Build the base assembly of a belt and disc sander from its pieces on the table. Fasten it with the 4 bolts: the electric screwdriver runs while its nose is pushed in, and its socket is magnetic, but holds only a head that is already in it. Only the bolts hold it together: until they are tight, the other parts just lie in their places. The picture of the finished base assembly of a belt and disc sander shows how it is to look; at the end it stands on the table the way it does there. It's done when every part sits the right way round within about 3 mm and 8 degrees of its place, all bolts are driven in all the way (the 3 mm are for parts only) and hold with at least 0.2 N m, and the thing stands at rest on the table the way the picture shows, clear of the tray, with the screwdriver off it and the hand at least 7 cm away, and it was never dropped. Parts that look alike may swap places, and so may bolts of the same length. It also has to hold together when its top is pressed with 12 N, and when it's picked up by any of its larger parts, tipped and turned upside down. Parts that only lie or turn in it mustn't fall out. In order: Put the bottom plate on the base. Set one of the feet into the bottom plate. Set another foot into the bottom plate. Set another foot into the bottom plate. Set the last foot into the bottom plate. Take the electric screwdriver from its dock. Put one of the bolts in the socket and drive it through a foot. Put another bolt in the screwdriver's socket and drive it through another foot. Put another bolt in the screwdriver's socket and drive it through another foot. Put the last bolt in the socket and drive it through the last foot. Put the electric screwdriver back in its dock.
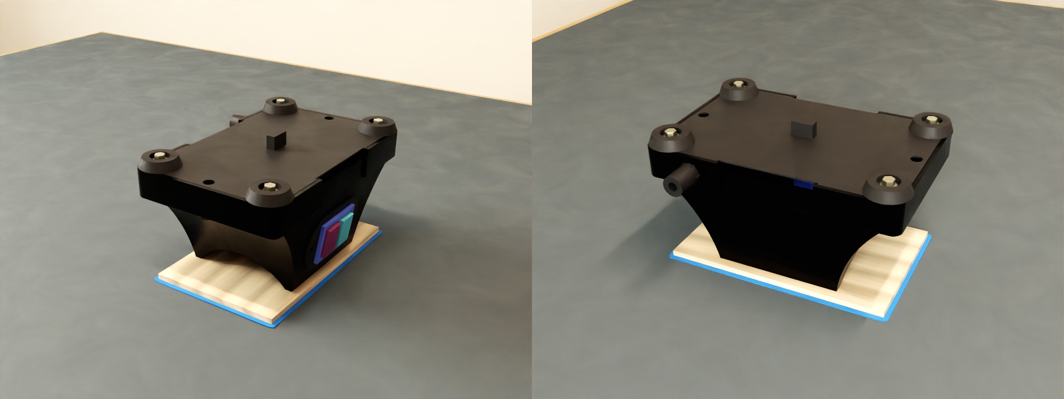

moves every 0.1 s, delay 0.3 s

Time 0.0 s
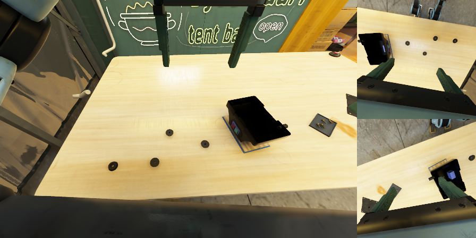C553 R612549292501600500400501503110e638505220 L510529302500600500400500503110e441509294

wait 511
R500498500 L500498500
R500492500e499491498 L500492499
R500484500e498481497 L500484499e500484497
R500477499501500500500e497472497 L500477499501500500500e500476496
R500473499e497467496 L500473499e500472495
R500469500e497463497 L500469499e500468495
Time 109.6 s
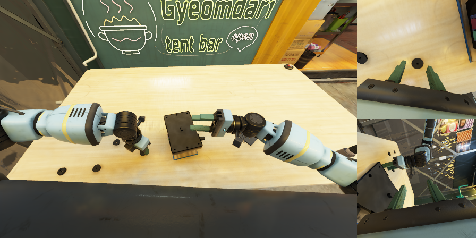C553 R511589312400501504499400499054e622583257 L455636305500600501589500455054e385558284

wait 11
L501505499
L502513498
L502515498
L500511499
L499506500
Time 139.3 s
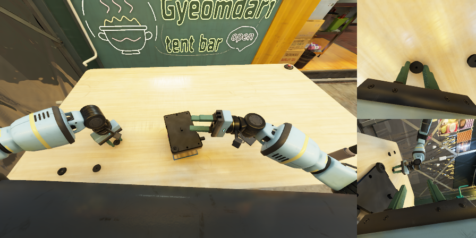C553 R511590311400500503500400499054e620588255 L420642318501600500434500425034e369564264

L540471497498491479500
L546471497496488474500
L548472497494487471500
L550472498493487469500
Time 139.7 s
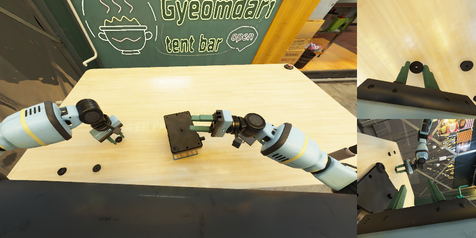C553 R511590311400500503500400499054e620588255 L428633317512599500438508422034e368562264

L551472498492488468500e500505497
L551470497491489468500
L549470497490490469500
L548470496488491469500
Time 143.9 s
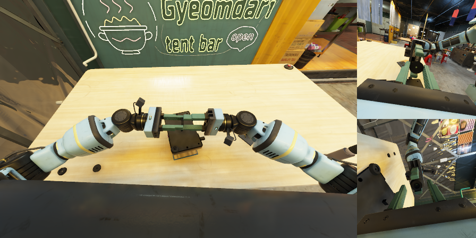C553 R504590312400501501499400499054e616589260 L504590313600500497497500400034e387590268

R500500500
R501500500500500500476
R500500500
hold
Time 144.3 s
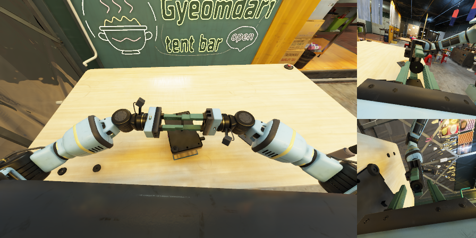C553 R503590312400501501499400499054e615588261 L504590313600500497497500400034e387590268

hold
hold
hold
hold
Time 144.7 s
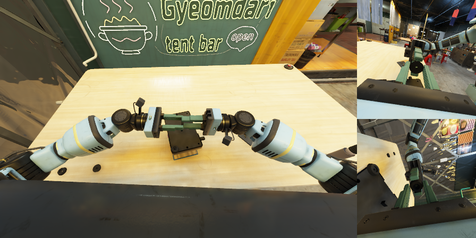C553 R503589312400501501499400499033e615588261 L504590313600500497497500400034e387590268

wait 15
L500500500500500500520
hold
hold
L500500500
R501500501 L499500500
R507501504 L489500500
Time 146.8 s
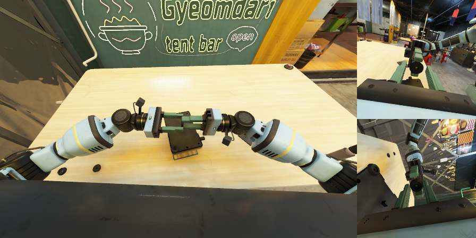C553 R503590312400501501499400499033e615589261 L504590313600500497497500400054e387590268

R514502507500500499500 L476501500
R512505513500500493500 L463508497503500505500
R505508518499500486500 L454515492507501511500
R501511520499500477500 L450519488512502518500
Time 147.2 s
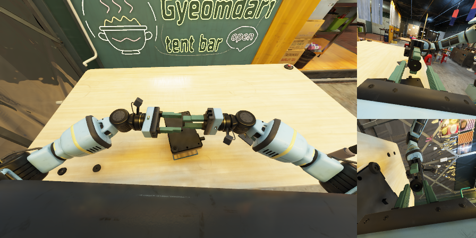C553 R505590313400501501499400499033e616588261 L501590313600500497497500400054e386589267

R501513519499500470500 L450521485516503524500
R502513519499500467500 L451523484518505528500e469454484
R503513518499500467500 L451525485518507528500
R503512519500501467500 L449525486516509528500
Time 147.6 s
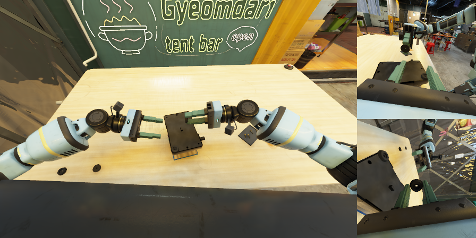C553 R507594321403526500474403500033e617579267 L481596309598520497494512401054e374581259

R504512519500501466500e472454533 L448525485515511529500
R504511519499501466500 L448524485514512529500
R504510519499501466500 L447523484513513529500
R504509518500500467500e451466525 L446523484512514529500
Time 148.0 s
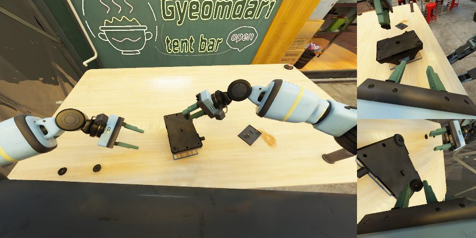C553 R508600329427568501432427501033e612558282 L460607302580559497474531408054e362564251

R505509517500500467500 L446523483510515529500
R505509517500501469500 L446522483507516529500
R504509516500501472500 L446521484506517528500
R501513515499500482500 L450521486504517526500
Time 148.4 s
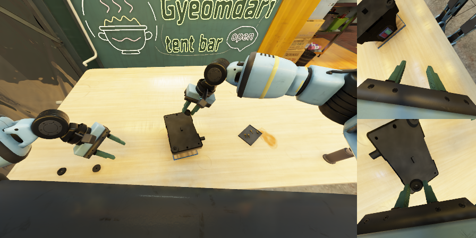C553 R510604338474596500404474503033e589539296 L434618294543590499440528425054e356553241

R498517514 L457521488502514523500
R498519509500500499500 L469522491501509515500
R499515505e494506500 L480523494
R499509501 L488521496
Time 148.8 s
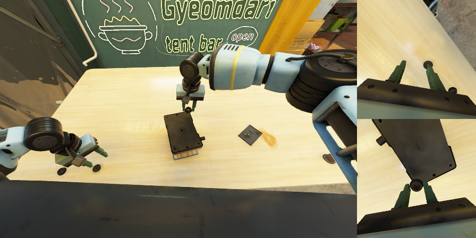C553 R511608344501600500400501504033e573536299 L415626288510600500420508441054e356551237

L495517499
R500502499 L499511499
hold
R500500500 L500500500
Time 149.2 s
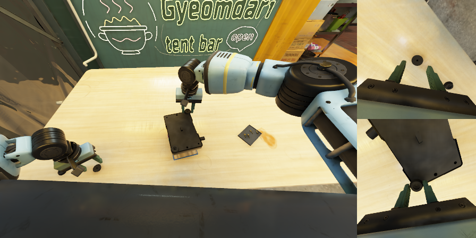C553 R511614346501600500400501504033e570540300 L406635286500600500416500445054e355551236

hold
hold
hold
hold
hold
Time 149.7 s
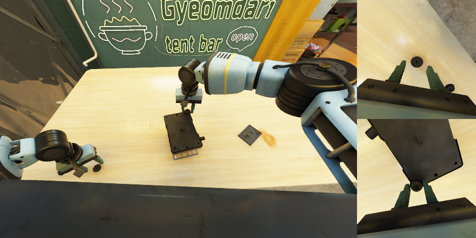C553 R511614346501600500400501504033e570541300 L407637286501600500416500445054e355552236

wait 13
R500503500
R500506500
R499507500
R499505500
R499503499
R500503500
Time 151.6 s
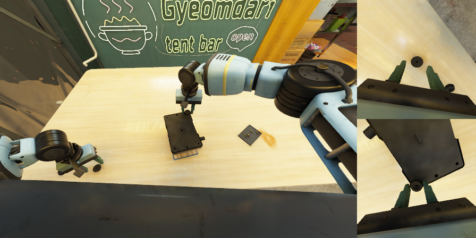C553 R511616346501600500400501504033e569541300 L407637286501600500416501445054e355552236

hold
hold
hold
hold
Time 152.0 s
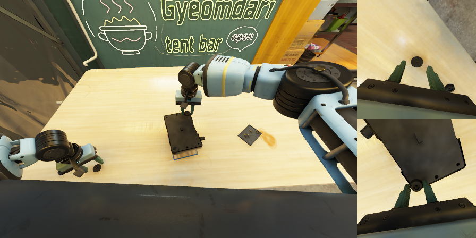C553 R510617346501600500400501504033e569542300 L407637286501600500416501445054e355552236

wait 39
R500502500500500500514
R500502500500500500513
hold
hold
hold
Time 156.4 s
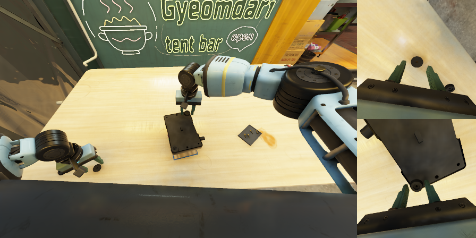C553 R511617346501600500400501504047e569542300 L407637286501600500416501445054e355552236

R500495498 L501506499
R501485495500500500508 L501514498
R501479491500500504500 L501515497
R501481485500500509500 L501511499
R501485481500500518500e544496492 L501507499
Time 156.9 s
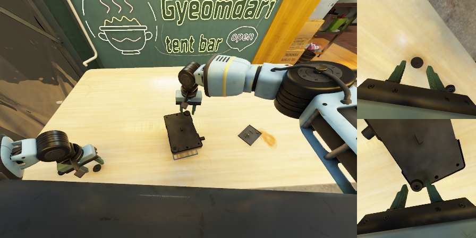C553 R510616345501600500400501503046e570542300 L407639286501600500416500445054e355552236

R500487479500500526500 L500504500
R499488479501500530500 L500502500
R497487479501500531500 L500501501500500501477
R497488479501500531500 L500501500
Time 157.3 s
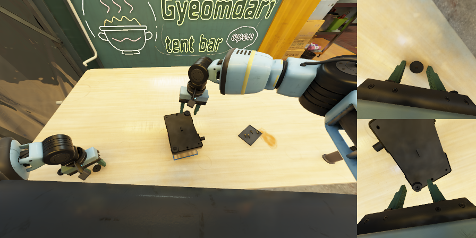C553 R511607339482598501402482503054e582538298 L407643285501600500416500445054e356554237

R497487479501499532500e544530471 L500500500500500500500
R498487479501499532500
R499487479500500532500
R500487479500500531500
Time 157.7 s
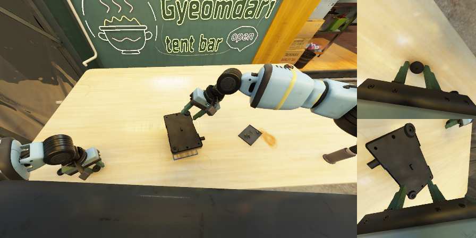C553 R510602329441580503420441502054e605547288 L407643285500600500416500445034e356555237

R501486479501500531500
R501486479501500532500
R502486480501500531500
R503488484501500526500
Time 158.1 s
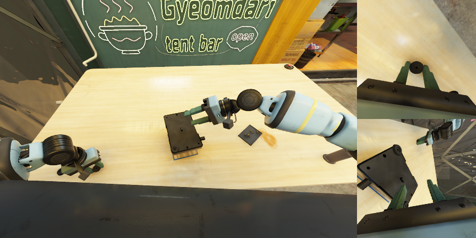C553 R510594319409541503459409501054e621567270 L407643285500600500416500445034e356555237

R502491489501500519500
R500495494501500511500
R500499498500500505500
R500500500
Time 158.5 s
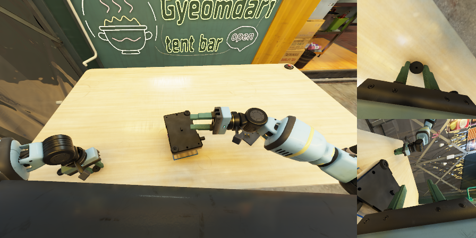C553 R511590312400508503492400500054e622582259 L407643285500600500416500445034e356555237

hold
hold
hold
hold
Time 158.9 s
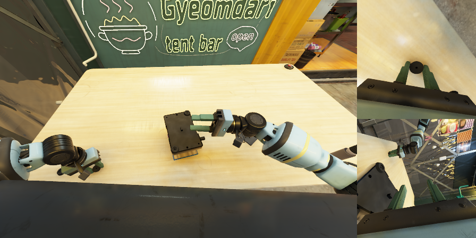C553 R511589311400501503499400500054e621587255 L407643285500600500416500445034e356555237

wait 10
L501497500
L505487501
L514478504500498497500
L528474509499493489500
L541474513498489482500e502497508
L548475515497486477500
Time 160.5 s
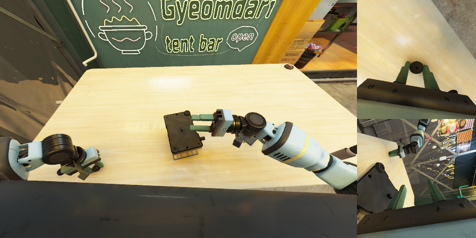C553 R511589311400501503499400500054e621587255 L408640285500600500416500445034e356554237

L551475516495485474500
L551476514493485473500
L550474514492485473500
L549473514490485473500
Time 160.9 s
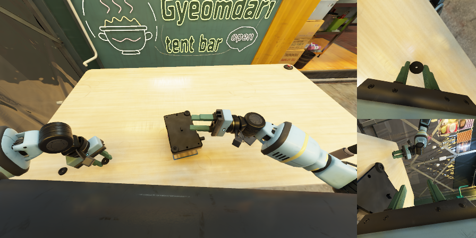C553 R511590312400501503499400499054e620587256 L426629292528596499430520431034e357555242

L550472515489486472500
L549472516488488473500e509516517
L549472516487489473500
L550472515486490473500
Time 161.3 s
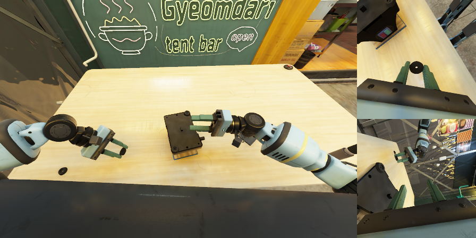C553 R511590312400501503499400500054e620587256 L445619297559580498454532417034e359559245

L550472515485492473500
L548473515484494473500
L546474515484495474500
L543476514484496476500
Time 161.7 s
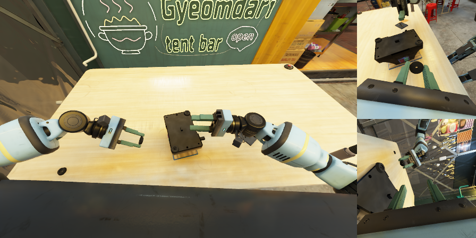C553 R511589312400501503499400500054e621587256 L466606304586550497482527406034e363566252

L538479512487497479500e529531513
L531484509492498486500
L526490505496500494500
L524493502498500498500
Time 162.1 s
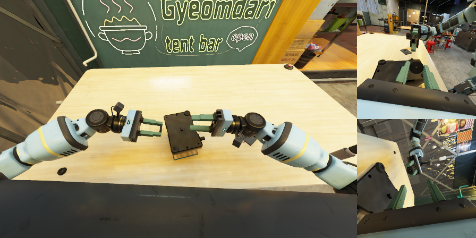C553 R511589312400501503499400500054e621587256 L486595310599513496495508400034e375582260

L523496501
L519498501
L513500501
L506500500
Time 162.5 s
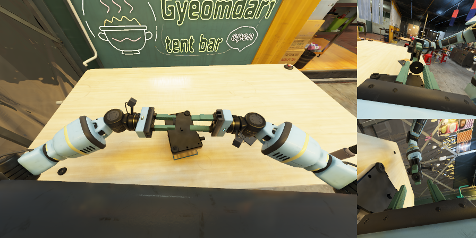C553 R511589312400501503499400500054e621587256 L498590313600500497497499400034e384588265

hold
hold
hold
hold
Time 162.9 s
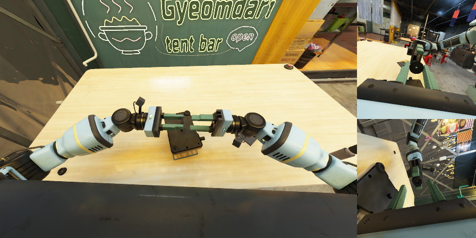C553 R511589312400501503499400500054e621587256 L504589313600500497497499400034e387589268

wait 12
R497500500500499500500
R491500501500497501500e489510505
R487499503500496501500
R485499503500496501500
R487499502
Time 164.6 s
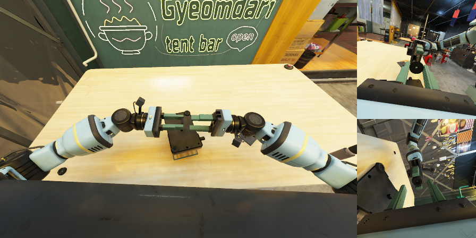C553 R510589312400501502499400499054e620587256 L504589313600500497497499400034e387589268

R490500500
R494500499500500500500
R495500499
hold
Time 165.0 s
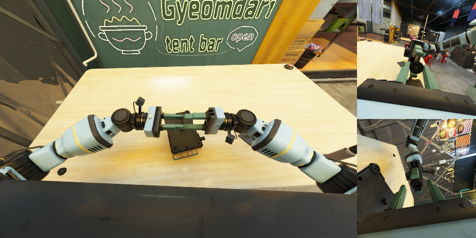C553 R504589313400499498501400499054e615590260 L504589313600500497497499400034e387589268

R499500500
R500500500500500500476
hold
hold
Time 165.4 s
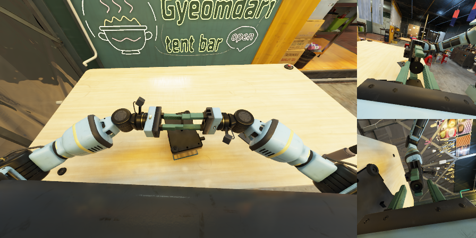C553 R503589312400499498501400499054e613591261 L504589313600500497497499400034e387589268

hold
hold
hold
hold
